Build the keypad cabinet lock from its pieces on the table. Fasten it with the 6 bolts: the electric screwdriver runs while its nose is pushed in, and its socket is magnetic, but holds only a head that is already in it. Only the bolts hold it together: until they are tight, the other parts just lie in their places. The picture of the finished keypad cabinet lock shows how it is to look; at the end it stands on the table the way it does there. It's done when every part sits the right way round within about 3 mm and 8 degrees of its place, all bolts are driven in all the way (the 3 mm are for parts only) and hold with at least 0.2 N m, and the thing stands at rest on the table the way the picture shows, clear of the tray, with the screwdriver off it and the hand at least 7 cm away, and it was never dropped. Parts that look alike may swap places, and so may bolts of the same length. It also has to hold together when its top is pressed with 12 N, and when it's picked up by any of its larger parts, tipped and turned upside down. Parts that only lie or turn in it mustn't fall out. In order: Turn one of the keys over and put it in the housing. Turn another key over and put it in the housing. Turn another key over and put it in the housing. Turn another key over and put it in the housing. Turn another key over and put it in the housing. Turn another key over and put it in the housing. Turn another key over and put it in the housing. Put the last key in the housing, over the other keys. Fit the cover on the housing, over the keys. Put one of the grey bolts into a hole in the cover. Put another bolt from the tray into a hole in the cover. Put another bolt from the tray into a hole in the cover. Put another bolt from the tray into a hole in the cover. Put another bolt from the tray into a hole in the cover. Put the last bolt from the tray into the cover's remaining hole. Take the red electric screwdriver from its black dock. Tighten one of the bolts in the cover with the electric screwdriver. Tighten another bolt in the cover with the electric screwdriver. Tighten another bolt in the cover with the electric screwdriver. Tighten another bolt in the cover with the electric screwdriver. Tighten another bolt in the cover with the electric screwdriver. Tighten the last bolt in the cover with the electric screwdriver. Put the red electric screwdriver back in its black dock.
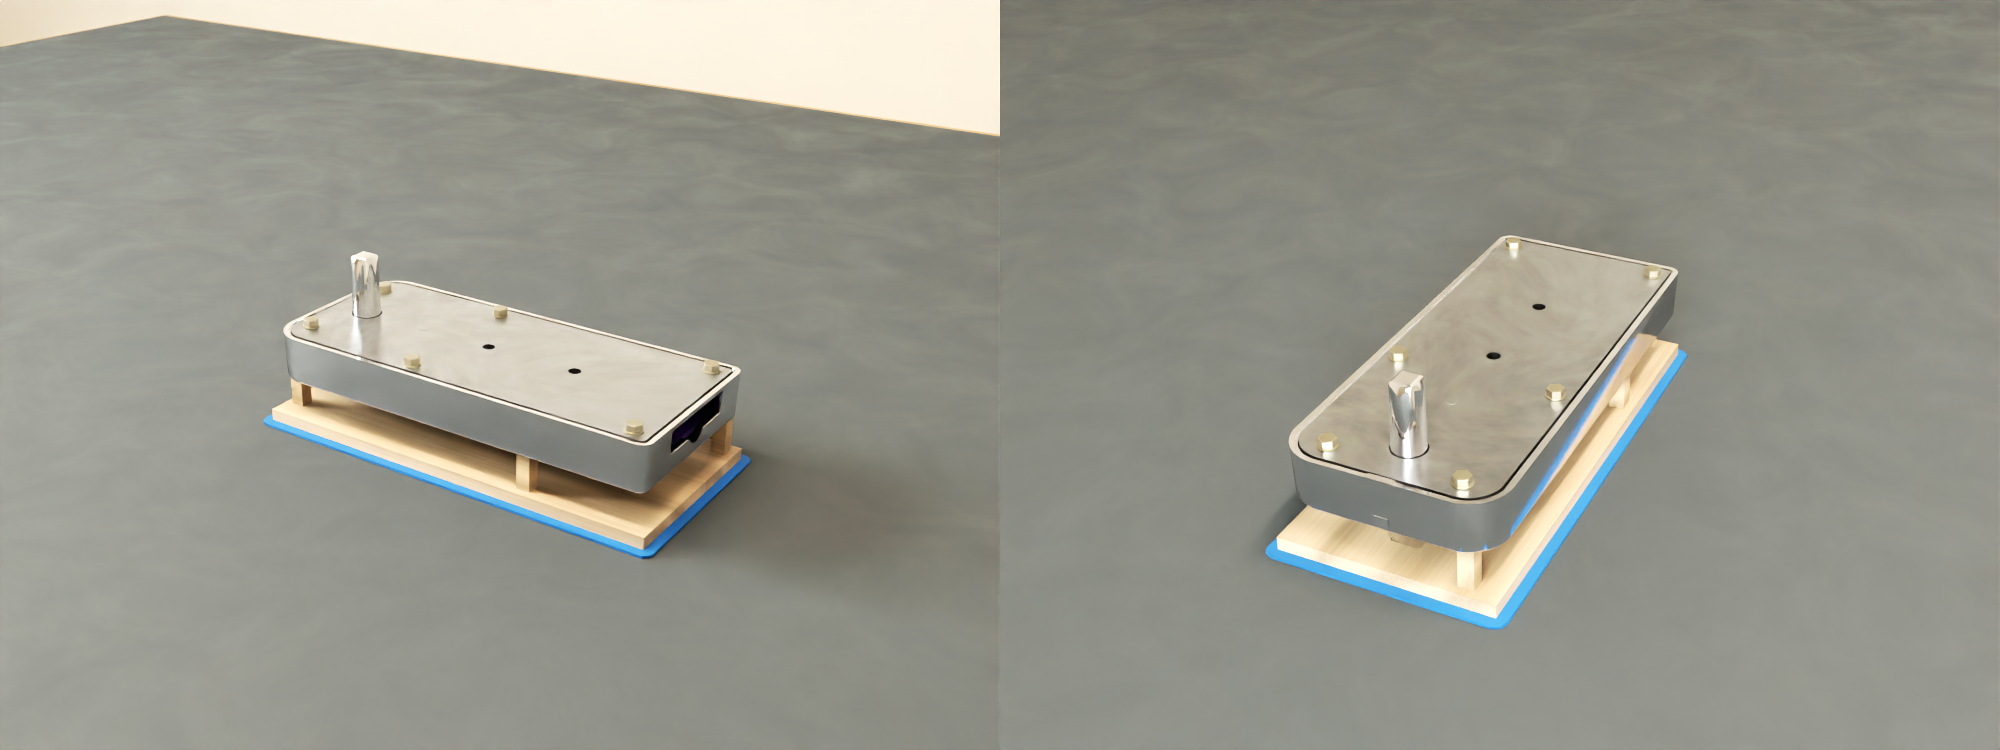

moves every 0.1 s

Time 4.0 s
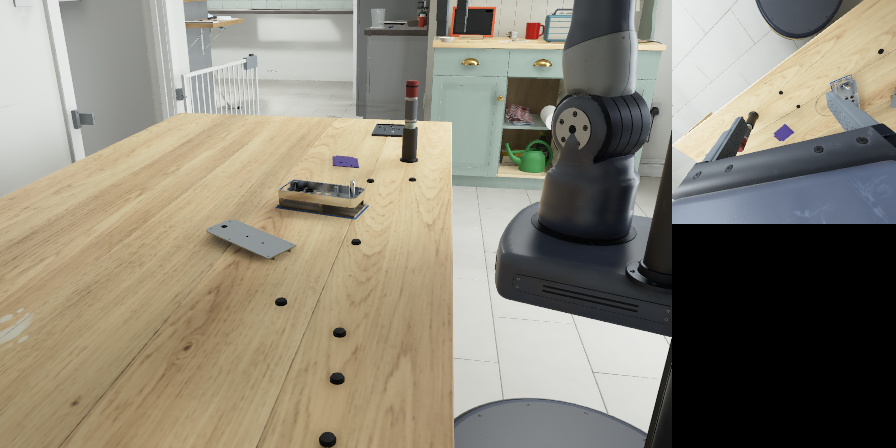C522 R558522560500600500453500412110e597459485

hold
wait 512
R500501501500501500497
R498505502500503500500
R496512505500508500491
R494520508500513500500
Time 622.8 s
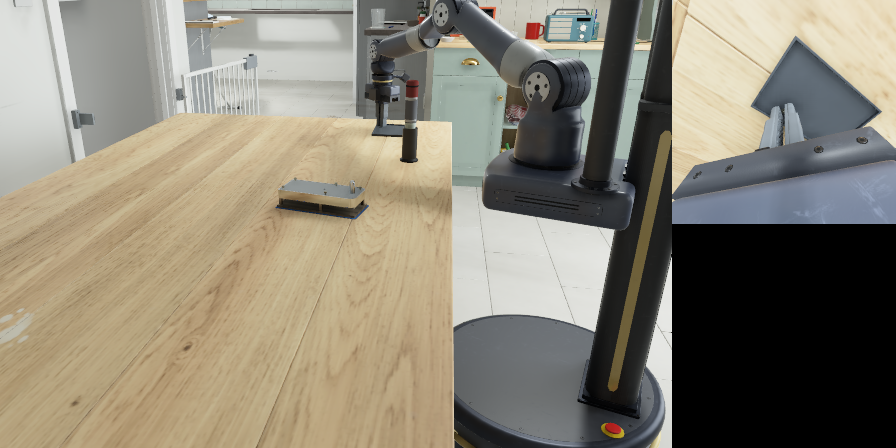C522 R535604714501600500568500427006e576516646

hold
hold
R501500498
R501500498500500500515
R501500499500500501505
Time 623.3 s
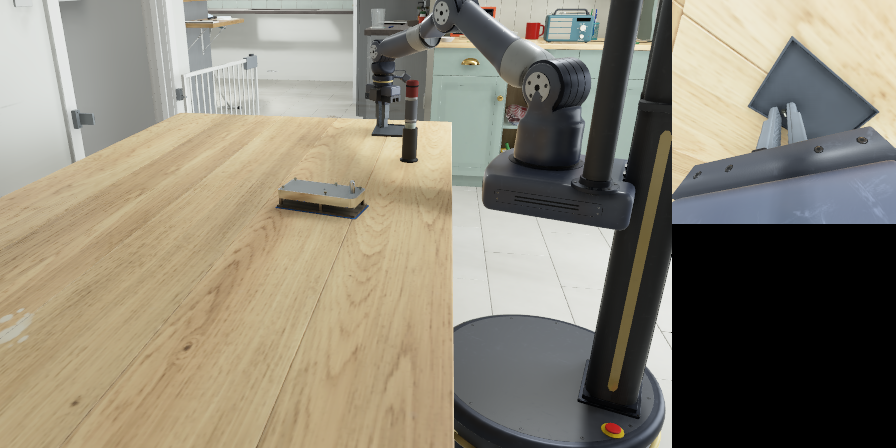C522 R535605713501600500568499427015e576515646

hold
hold
hold
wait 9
R500496499
R501493499500500500503
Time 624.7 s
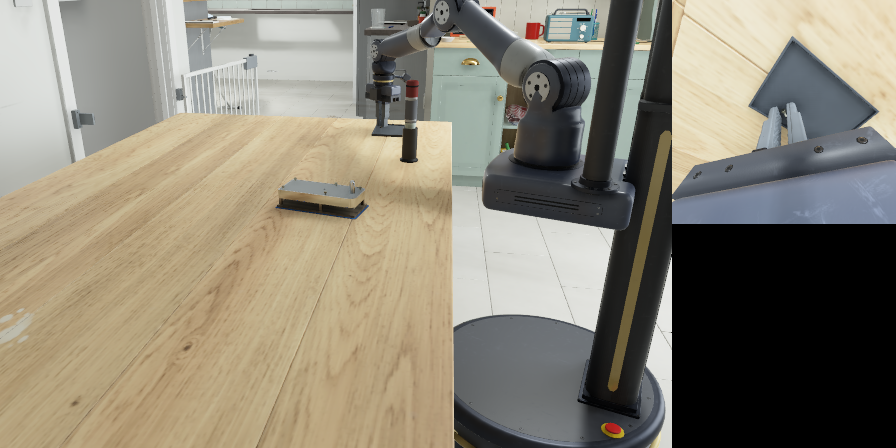C522 R535604713500600500568500427011e576515646

R502489500
R504488501500501500504
R504489501
R504493501
hold
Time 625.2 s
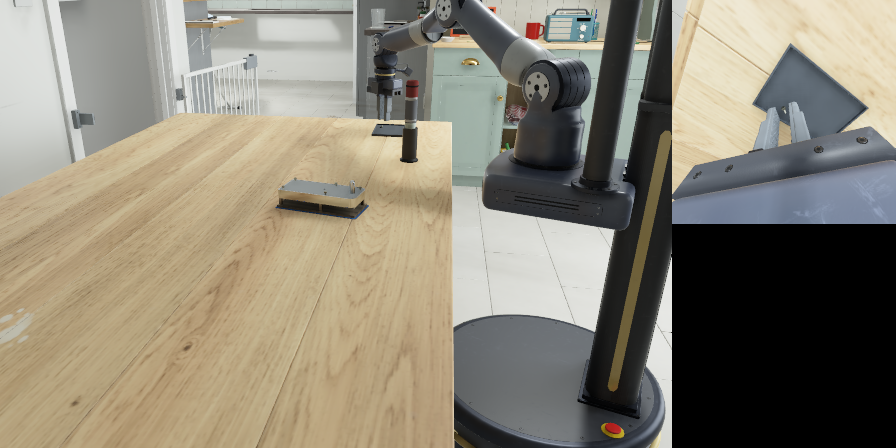C522 R537599714500600500567500426017e577513645

R502500500
hold
hold
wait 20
R500500499501499500494
R500503500501498500500
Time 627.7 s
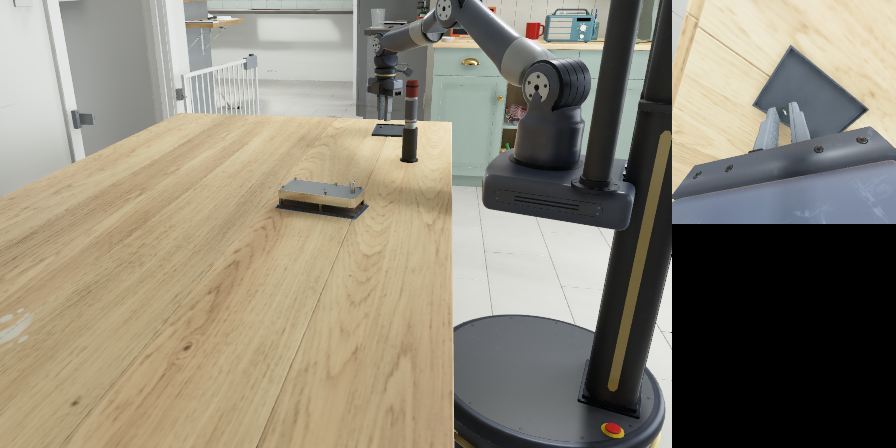C522 R537600714500600500568500426016e577512645

R500505500500497500500
R500507500
R500507500
R500506500
R500504500
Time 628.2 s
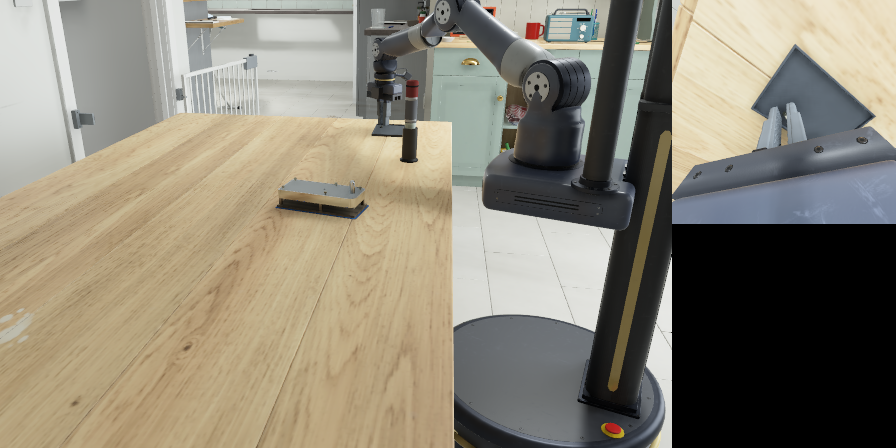C522 R537604714500600500570500428011e577515646

R500503500
R500502500
hold
R501501499
hold
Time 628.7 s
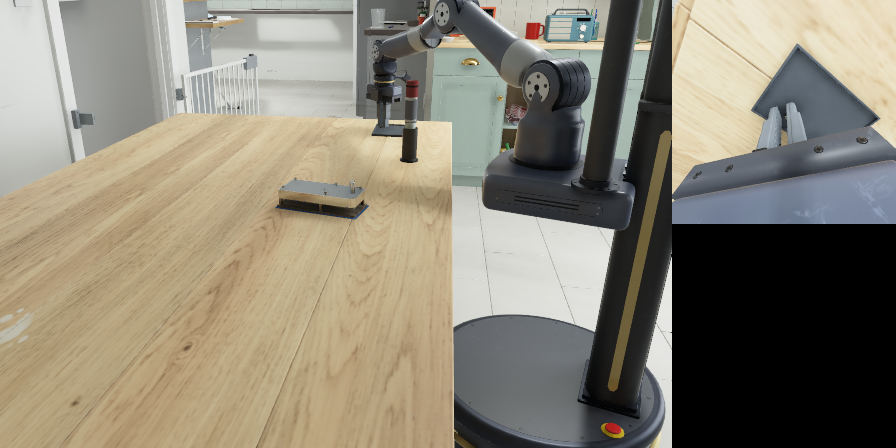C522 R536605715500600500570500428011e577516647

hold
hold
R500500499500500500496
hold
hold
R501499500500500500497
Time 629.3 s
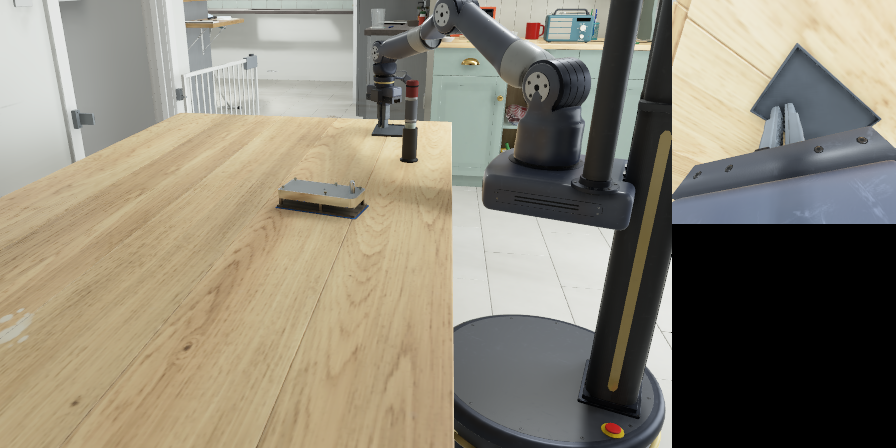C522 R536605714500600500570500428006e577516647

hold
hold
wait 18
R501497499
R501495498
R500490494500499499500
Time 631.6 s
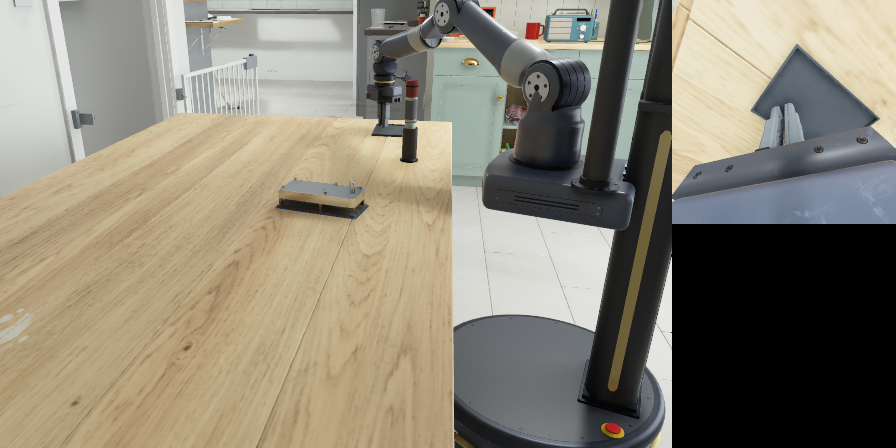C522 R536605714500600500570500428006e577516646

R498485489500498497500
R497480481500496496500
R496478471500494494500
R494480463501493492500
R493485456501493491500
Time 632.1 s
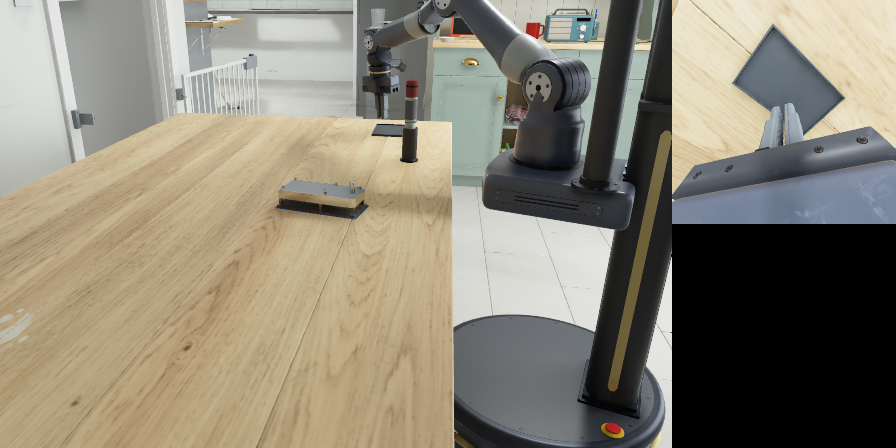C522 R534595702509600501575494434006e574504638

R493491454501492491500
R493494453502492491500
R493496452503492492500
R493496452503492492500
R492497451504492492500
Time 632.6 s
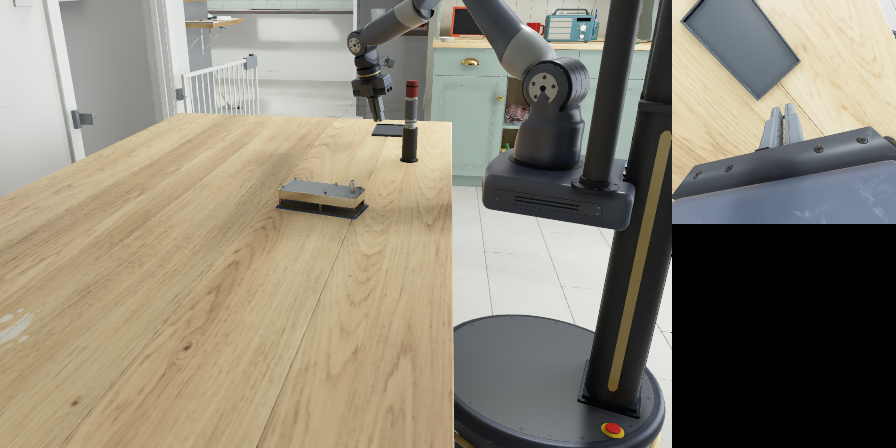C522 R530592677524597508582484446006e569492622

R492498451504492492500
R492497450505491493500
R492497451506491493500
R492497452506492493500
R492497452506492494500
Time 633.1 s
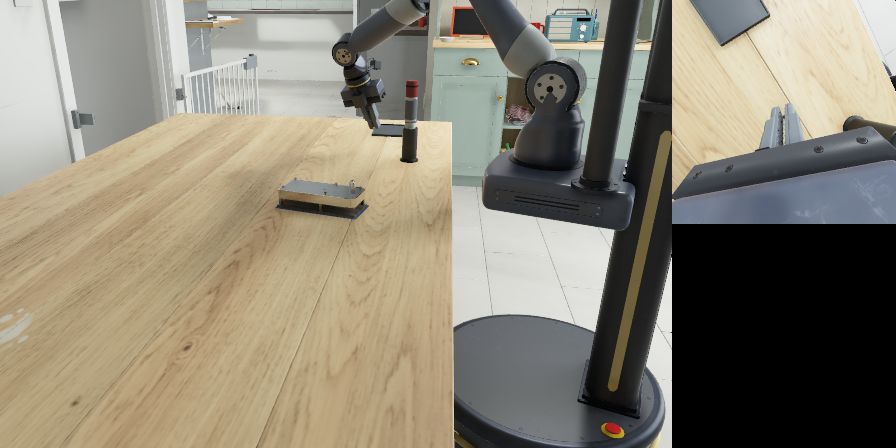C522 R526591651535591523588477457006e563485605

R492497451507491495500
R492497452508491495500
R492497451508491496500
R493497451508491497500
R493497450509490497500
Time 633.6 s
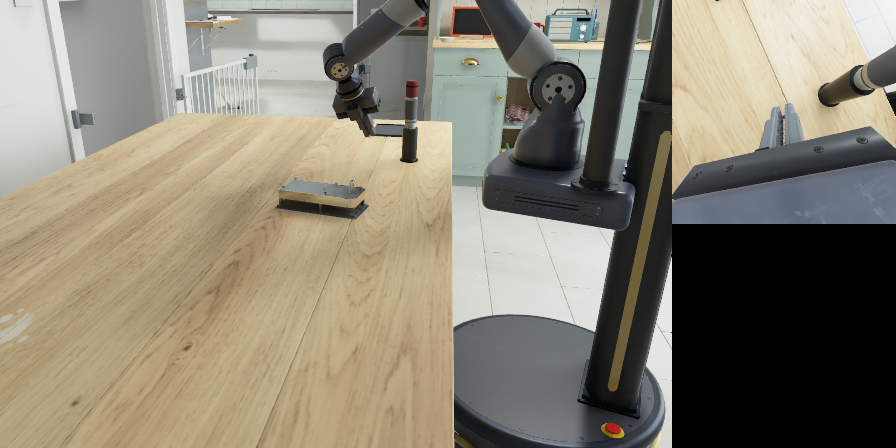C522 R521590624536583543592476469006e560482586

R493497451509490498500
R493497451509490498500
R493498452509491499500
R492498451509490500500
R493497451509490501500
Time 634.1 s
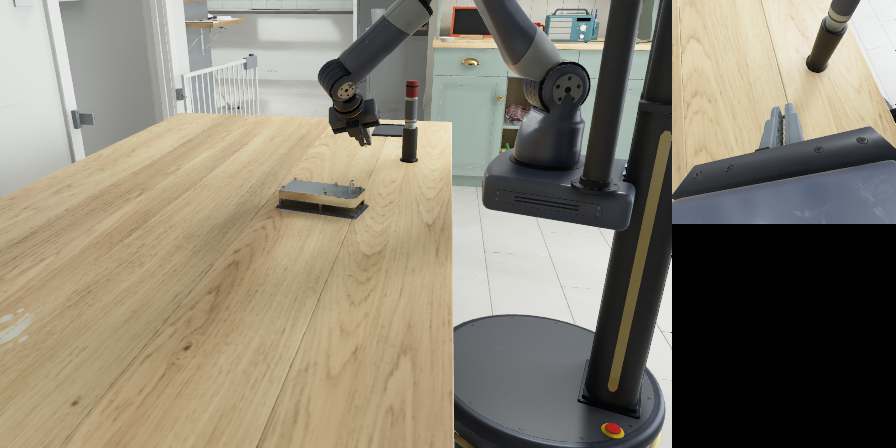C522 R517589597528572563596478483006e557484567

R493497451509489501500
R492498451509489502500
R492498451509489503500
R492498451509489503500
R493497451508489504500
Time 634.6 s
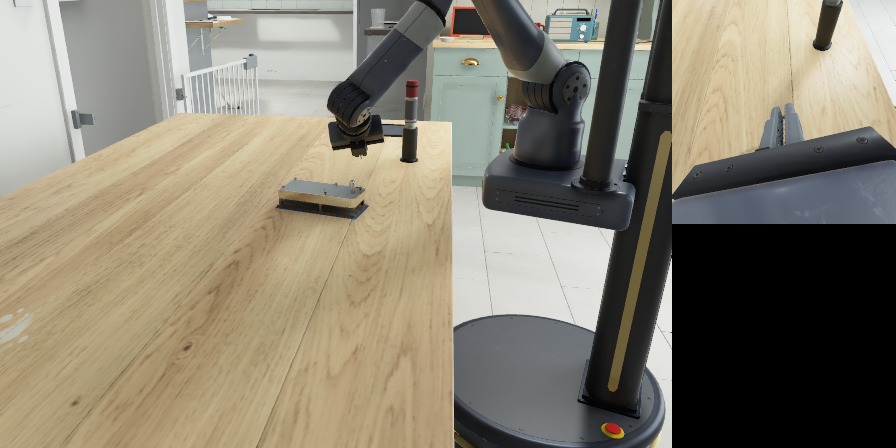C522 R512587570510561579599484500006e558489546

R494497452508488505500
R494497451508487505500
R494498451508488506500
R494499452507488507500
R493498452507487507500
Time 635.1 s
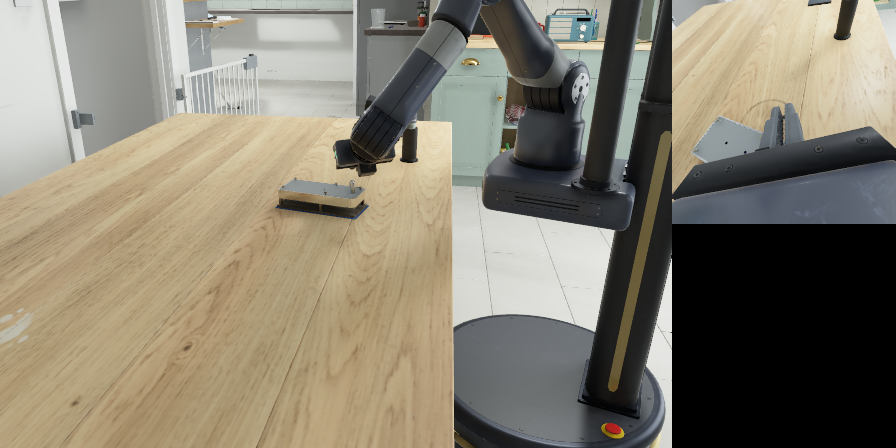C522 R509586542485548587598493521006e562496527

R494499456506488506500
R495502460505489506500
R496505470504492505500
R497507480503494504500
R498508490
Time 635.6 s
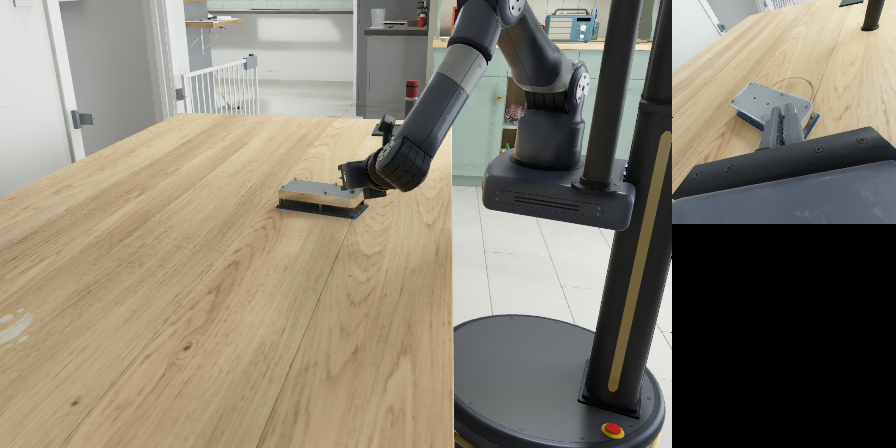C522 R506588523466537586593500537006e566505515

R500508497
R500506500
hold
hold
hold
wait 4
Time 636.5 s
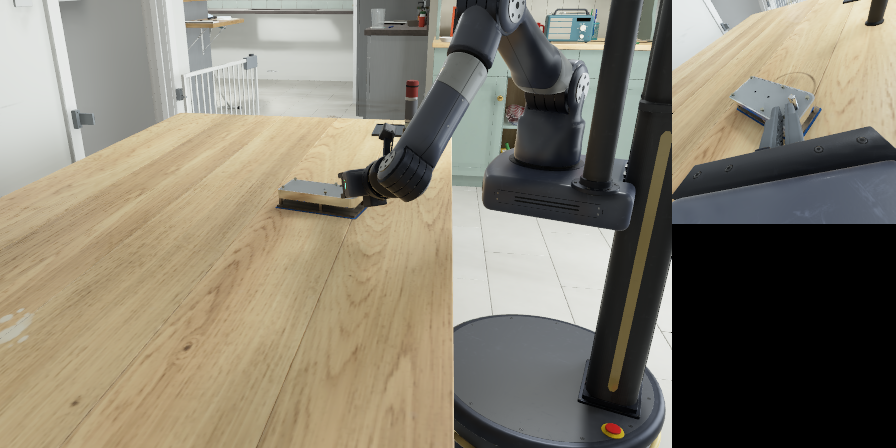C522 R506591522465537586593500538006e565507514

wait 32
R501500501
R501501501
R501503502
R501504502
R501504503
R501503502
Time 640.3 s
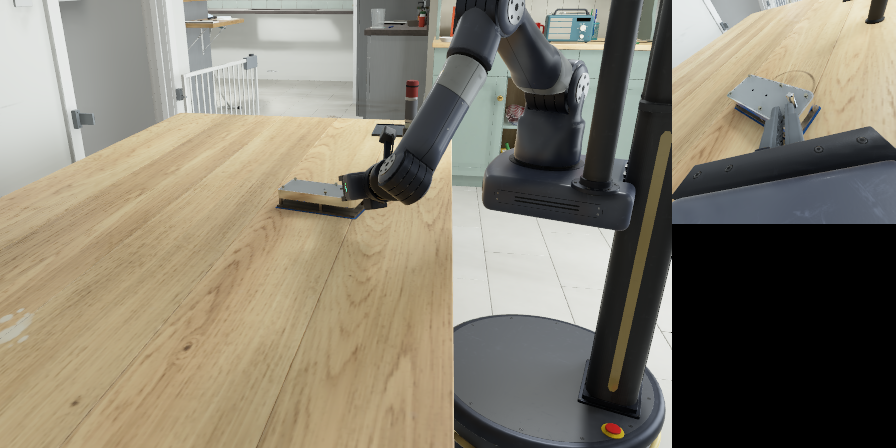C522 R506592523465537586593500538006e565507514

R501503502
R501504502
R501505503
R501504503
R501503503
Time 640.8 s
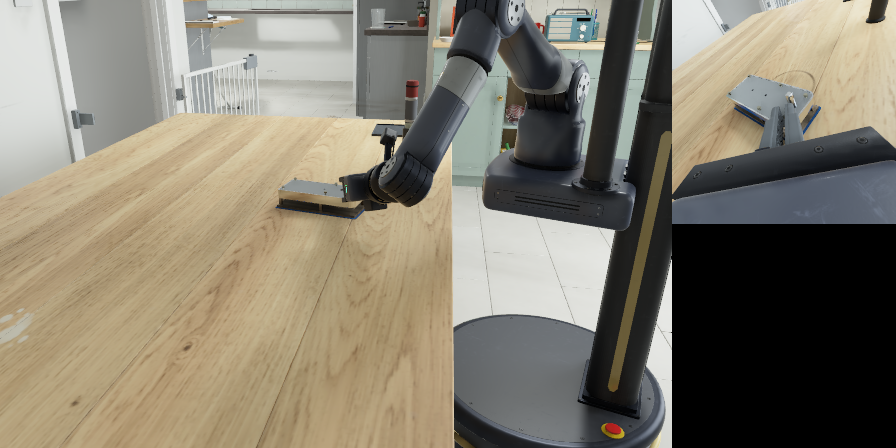C522 R506593523464536586592501538006e565508514

hold
R501503502
hold
R502502502
hold
